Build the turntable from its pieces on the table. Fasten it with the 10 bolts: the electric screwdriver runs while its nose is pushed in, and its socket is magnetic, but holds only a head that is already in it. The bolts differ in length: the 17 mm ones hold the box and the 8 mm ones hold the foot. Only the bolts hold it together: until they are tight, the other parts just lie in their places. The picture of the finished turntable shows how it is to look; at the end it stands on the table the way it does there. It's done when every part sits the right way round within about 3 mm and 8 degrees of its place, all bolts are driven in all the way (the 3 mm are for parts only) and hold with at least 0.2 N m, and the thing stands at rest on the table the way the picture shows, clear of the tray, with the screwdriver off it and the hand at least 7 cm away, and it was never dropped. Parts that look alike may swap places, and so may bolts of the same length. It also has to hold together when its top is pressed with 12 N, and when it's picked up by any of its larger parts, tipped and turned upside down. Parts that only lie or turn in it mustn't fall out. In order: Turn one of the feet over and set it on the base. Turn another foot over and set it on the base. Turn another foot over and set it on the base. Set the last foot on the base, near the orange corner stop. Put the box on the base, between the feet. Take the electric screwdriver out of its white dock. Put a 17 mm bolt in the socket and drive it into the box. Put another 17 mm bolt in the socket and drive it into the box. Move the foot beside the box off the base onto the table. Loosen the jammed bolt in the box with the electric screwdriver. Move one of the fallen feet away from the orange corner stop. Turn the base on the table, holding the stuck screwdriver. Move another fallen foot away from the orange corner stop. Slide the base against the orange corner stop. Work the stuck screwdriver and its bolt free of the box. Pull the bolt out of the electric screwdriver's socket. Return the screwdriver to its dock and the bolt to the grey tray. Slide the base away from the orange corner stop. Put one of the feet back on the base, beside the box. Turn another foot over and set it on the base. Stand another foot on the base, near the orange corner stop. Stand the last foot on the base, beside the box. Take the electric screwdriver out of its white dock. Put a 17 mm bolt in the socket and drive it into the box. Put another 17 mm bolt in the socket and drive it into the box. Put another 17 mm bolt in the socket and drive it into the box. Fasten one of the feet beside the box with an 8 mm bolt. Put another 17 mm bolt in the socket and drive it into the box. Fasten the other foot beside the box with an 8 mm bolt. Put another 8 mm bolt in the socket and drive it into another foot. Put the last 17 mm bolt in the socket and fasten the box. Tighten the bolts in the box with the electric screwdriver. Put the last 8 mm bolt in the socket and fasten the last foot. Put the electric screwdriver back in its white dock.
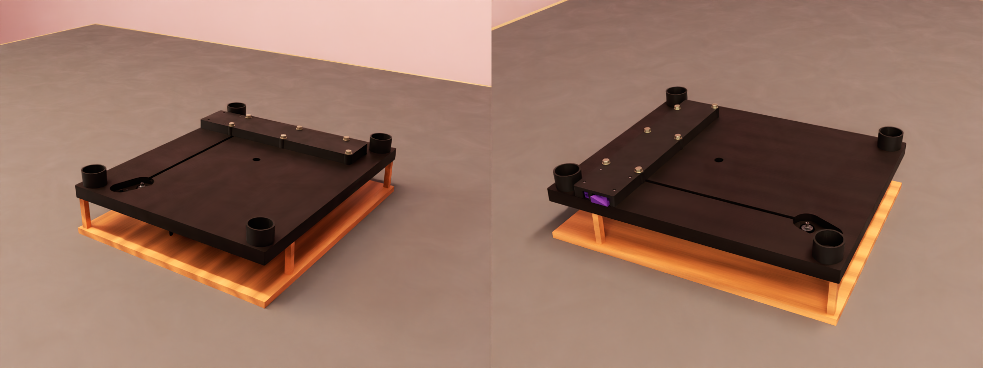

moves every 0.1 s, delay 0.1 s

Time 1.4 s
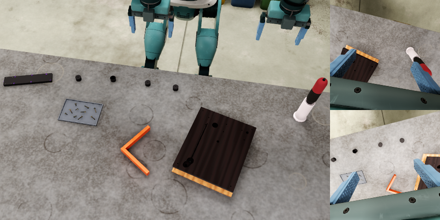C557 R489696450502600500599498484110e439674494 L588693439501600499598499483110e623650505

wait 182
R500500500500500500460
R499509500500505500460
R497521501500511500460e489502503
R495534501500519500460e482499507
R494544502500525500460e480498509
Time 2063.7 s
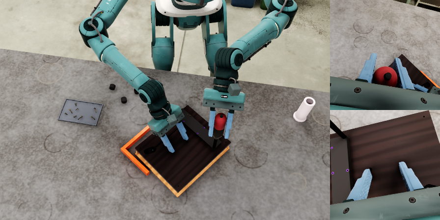C557 R514753379540581456428498431056e442703456 L540710360489566426402504518034e593683459

L500503496498500500517
hold
hold
hold
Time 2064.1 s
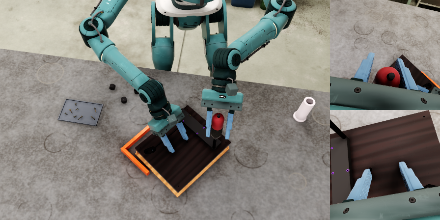C557 R514753379540581456428498431056e442703456 L539710360489565425402505518050e593683459

hold
hold
L500502499
L500503501
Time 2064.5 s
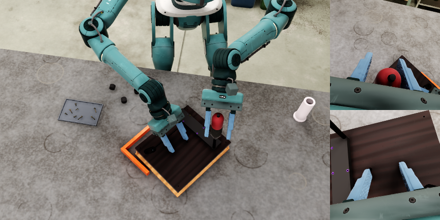C557 R514753379540581456428498431056e442703456 L539710360489564424402504518050e593683459

L501503503
L501503503
L501503502
hold
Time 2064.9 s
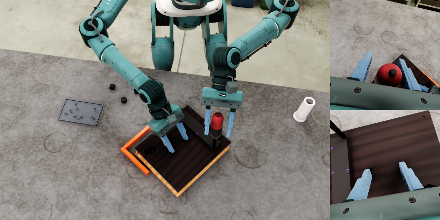C557 R514753379540581456428498431056e442703456 L540710362489564424402504518050e595683459

L500502499501500500500
L500502498501500500460
hold
hold
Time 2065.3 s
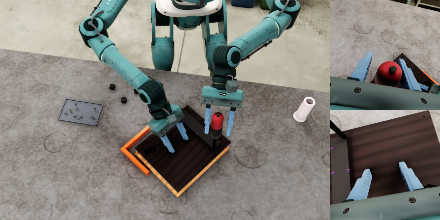C557 R514753379540581456428498431056e442703456 L540710362489565424402504518045e596683459

hold
hold
hold
hold
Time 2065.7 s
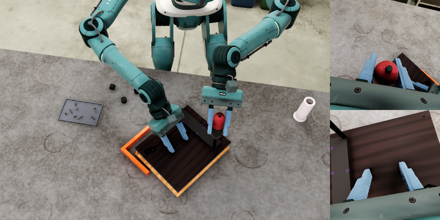C557 R514753379540581456428498431056e442703456 L540710362489565425402504518034e596683459

hold
hold
hold
hold
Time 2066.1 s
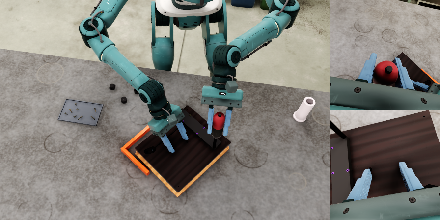C557 R514753379540581456428498431056e442703456 L540710363489566425402505518034e595683459

hold
hold
hold
hold
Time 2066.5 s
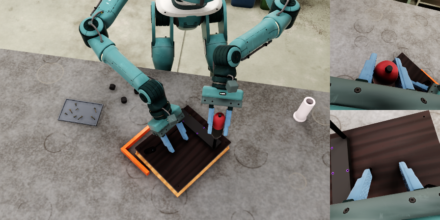C557 R514753379540581456428498431056e442703456 L540710363489565425402504518034e595683459

hold
L500503497
hold
hold
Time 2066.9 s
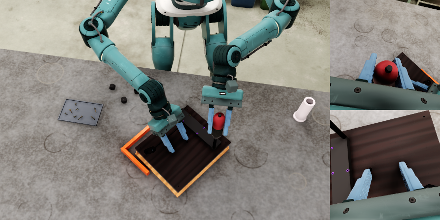C557 R514753379540581456428498431056e442703456 L540710363489566425402505518034e595683459

hold
hold
hold
L500504496
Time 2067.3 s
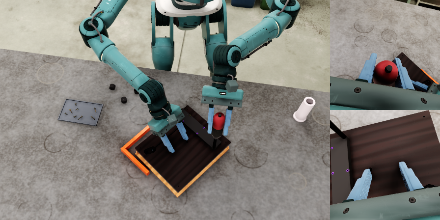C557 R514753379540581456428498431056e442703456 L540710363489566425402505518034e595683459

L500503496
L500503496
hold
hold
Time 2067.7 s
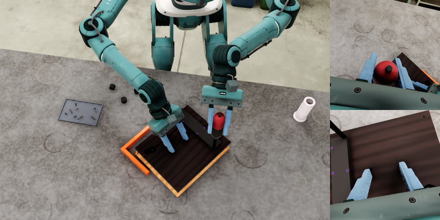C557 R514753379540581456428498431056e442703456 L540710363489565425402504518034e595683459

hold
hold
hold
hold
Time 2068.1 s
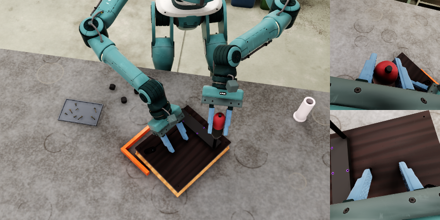C557 R514753379540581456428498431056e442703456 L540709363489565425402504518034e595683459

hold
hold
L501504495499500501500
L503503493500500501500
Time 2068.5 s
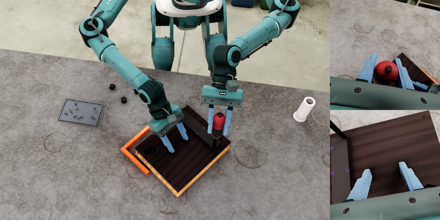C557 R514753379540581456428498431056e442703456 L540709362489565425402504518034e596683459

L504504493501500501500
L504504494501500501500
L506504494501499502500
L507504494501499503500
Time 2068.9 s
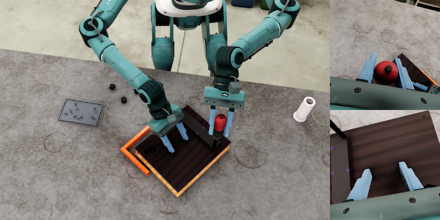C557 R514753379540581456428498431056e442703456 L540709361487566426402502518034e595683459

L507504494
L506504495499500502500
L506503496499500502500
L507504496499499503500
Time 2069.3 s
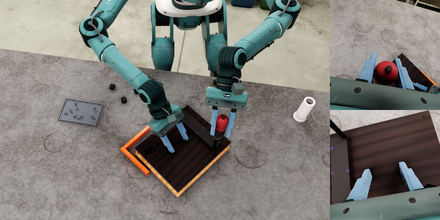C557 R514753379540581456428498431056e442703456 L541710361486566427402499519034e597684459

L508504496499499503500
L507505496
L508504496500499503500
L509503497
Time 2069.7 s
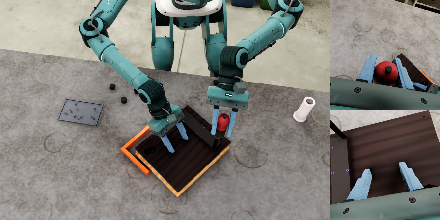C557 R514753379540581456428498431056e442703456 L542710362485566426402498519034e599684459

L509503498499499503500e512499502
L508503498499499503500
L509503498499499504500
L508503498
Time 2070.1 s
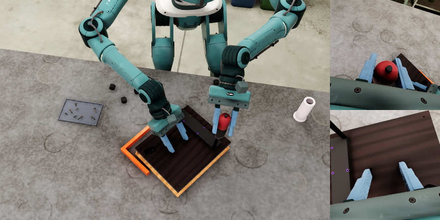C557 R514753379540581456428498431056e442703456 L543709362484565426402496518034e601684459

L508503498498499504500
L509503499
L509504499499499503500
L509504499499499503500
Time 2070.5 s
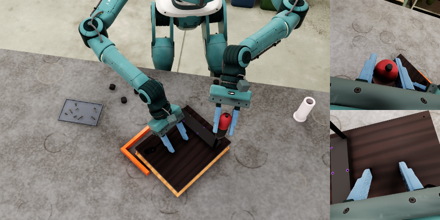C557 R514753379540581456428498431056e442703456 L543709363482563424402495519034e603684460

L509503500
L510504499499499504500
hold
hold
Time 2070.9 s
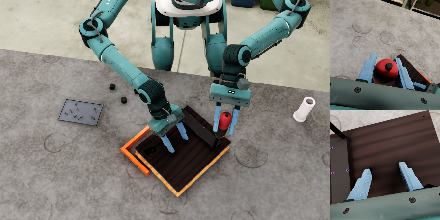C557 R514753379540580456428498431056e442703456 L544709364482561423402495519034e605684460

hold
hold
hold
hold
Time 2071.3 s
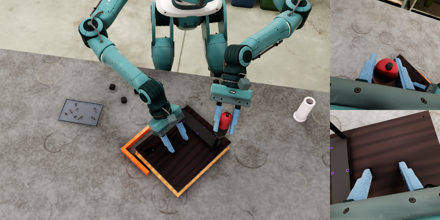C557 R514753379540580456428498431056e442703456 L544709364481561423402494519034e605685460

hold
L510504498501498503500
hold
hold
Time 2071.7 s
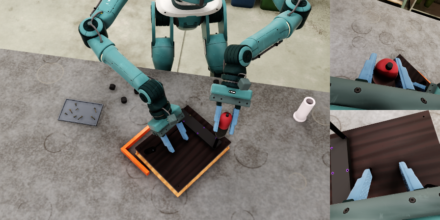C557 R514753379540581456428498431056e442703456 L544709363482561423402494519034e605684460

hold
L509504498
hold
hold
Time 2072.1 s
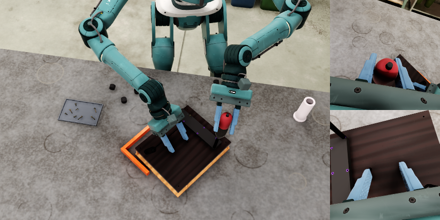C557 R514753379540580456428498431056e442703456 L544709363482561423402494519034e605684460

hold
hold
hold
hold
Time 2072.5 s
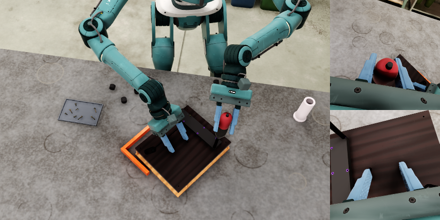C557 R514753379540580456428498431056e442703456 L544709363482561423402494519034e605684460

hold
hold
hold
hold
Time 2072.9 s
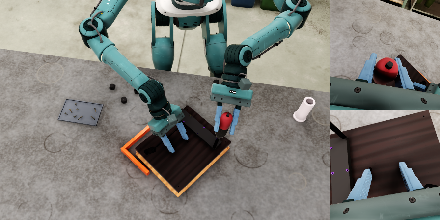C557 R514753379540581456428498431056e442703456 L544709364482562423402494518034e605684460

L506504496501499501500
L506504496501499500500
L505503497501499500500
hold
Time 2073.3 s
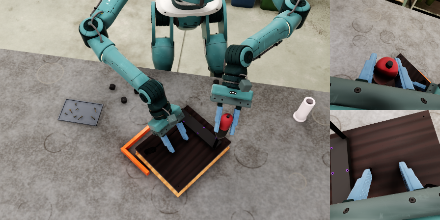C557 R514753379540581456428498431056e442703456 L544709363482563424402494519034e604684460

hold
hold
L507503498
L508503498499499503500
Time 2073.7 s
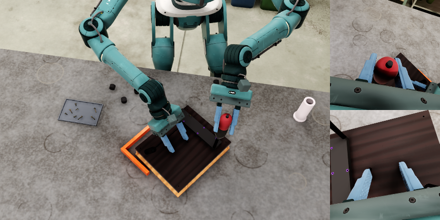C557 R514753379540581456428498431056e442703456 L544709363482564425402495519034e604684460

L508503499498499503500
L508503499
L507503499498499503500
L507503500
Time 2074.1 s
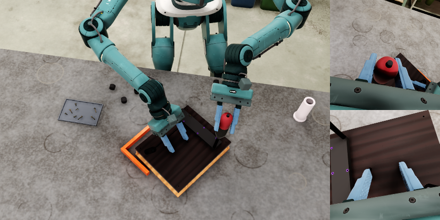C557 R514753379540581456428498431056e442703456 L544709364482563424402494519034e606684460

L508503501498498503500
L508502502
L508502502498499503500
L507503502498499503500
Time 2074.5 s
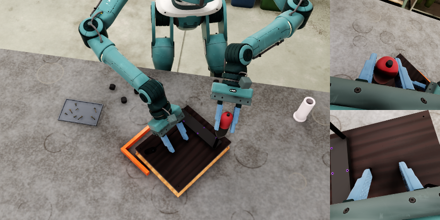C557 R514753379540580456428498430056e442703456 L545709365482561423402494518034e608684460

L505502502
L505502503498499503500
L505502504498499503500
L504502504498499503500
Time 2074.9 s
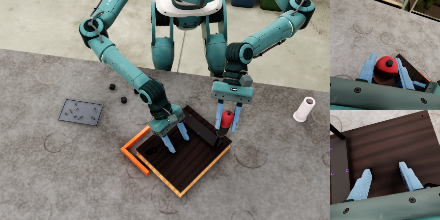C557 R515753379540580456428498430056e442703456 L545709366482559421402494519034e609685461

L504502504498499503500
L503502504
L502502504498499503500
L501502504
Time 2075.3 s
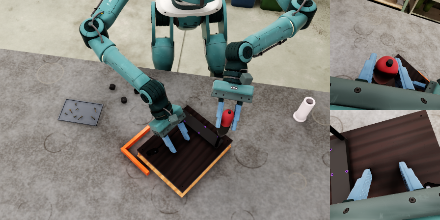C557 R515753378541580456429497430056e442703456 L546709366482558420402495518034e610685461

L501502504499500503500
hold
hold
R494520501
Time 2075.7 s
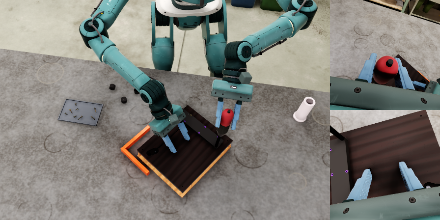C557 R515753378541580456429497430056e442703456 L545709367482557420402495518034e610685461

hold
hold
hold
hold
